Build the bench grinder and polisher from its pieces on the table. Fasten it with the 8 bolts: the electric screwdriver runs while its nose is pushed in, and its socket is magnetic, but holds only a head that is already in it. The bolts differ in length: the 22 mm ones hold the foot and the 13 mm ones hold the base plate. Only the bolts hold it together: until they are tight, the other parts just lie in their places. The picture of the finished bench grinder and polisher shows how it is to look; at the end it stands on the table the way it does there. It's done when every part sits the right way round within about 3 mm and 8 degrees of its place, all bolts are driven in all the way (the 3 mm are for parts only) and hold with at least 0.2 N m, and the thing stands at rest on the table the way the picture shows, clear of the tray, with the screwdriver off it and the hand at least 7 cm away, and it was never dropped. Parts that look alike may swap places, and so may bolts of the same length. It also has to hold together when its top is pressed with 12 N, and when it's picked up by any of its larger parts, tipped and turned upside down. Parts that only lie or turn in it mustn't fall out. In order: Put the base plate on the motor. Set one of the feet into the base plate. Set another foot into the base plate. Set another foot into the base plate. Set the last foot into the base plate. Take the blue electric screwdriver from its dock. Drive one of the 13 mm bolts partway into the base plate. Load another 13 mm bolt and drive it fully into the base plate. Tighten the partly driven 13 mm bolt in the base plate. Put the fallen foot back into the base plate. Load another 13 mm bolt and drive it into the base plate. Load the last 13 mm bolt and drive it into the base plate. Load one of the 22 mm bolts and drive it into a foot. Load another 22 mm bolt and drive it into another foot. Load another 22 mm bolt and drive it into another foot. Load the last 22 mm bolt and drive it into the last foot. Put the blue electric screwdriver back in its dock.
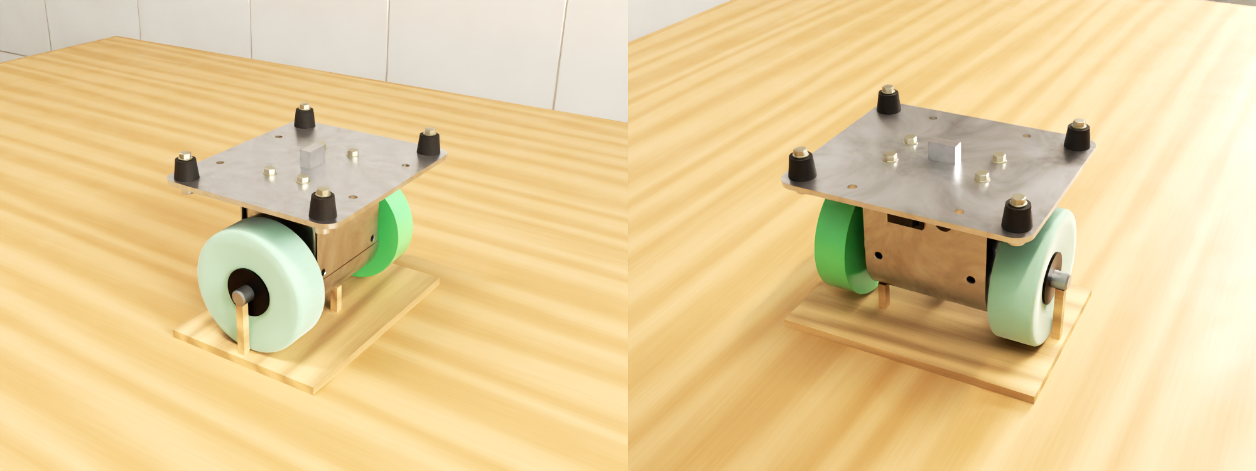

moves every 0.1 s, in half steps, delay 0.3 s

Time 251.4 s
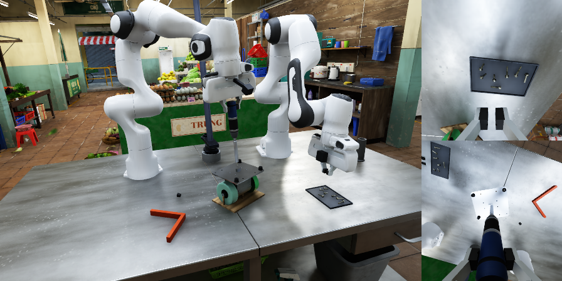C518 R514548478505600501416505446031e422471554 L605616482493600498539501408009e584480556

L500526500
hold
hold
hold
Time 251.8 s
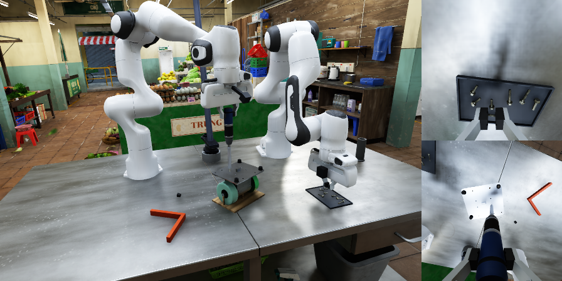C518 R512553479500600500416500445031e422471553 L607629483500600499541500409009e583487545

hold
hold
L500500500
hold
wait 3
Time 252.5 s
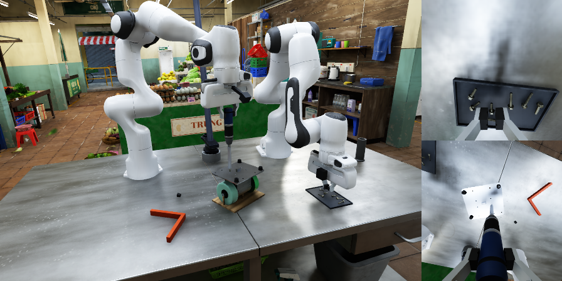C518 R512553479500600500416500445031e422471553 L607630482500600499541499409009e583488544

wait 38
R500502500 L498504499
R500506500 L499506498
R498506499 L498508499502500499500
R498502501 L500508500
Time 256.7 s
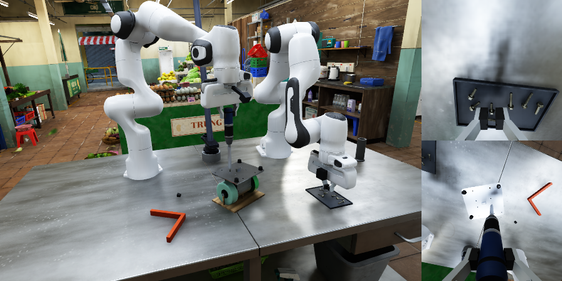C518 R512553479500600500416500445031e422471553 L607630482500600499541499409009e583488544

R499502502 L500506500
R500504500 L501504498
L501504498
R500500500 L500506500
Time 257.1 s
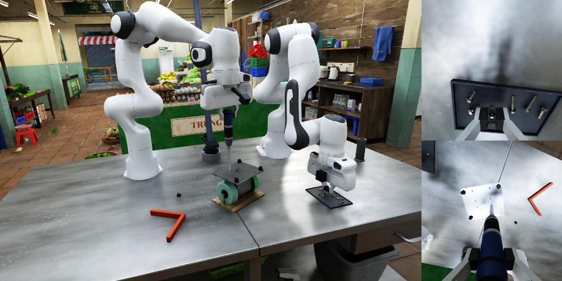C518 R512555479500600500416500445031e422471553 L607632482500600500541500409009e582489542

L500506500
hold
L500504500
L500504500
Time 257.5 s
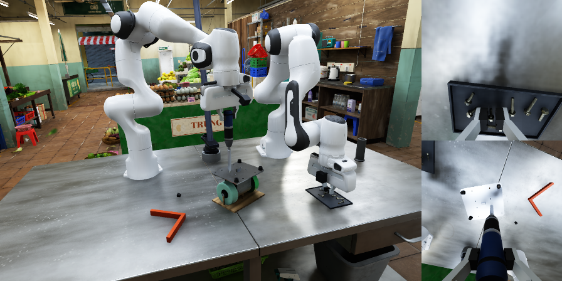C518 R512555479501600500416500445031e423471553 L607633482500600500540500409009e582490541

hold
hold
L500500500499500502491
hold
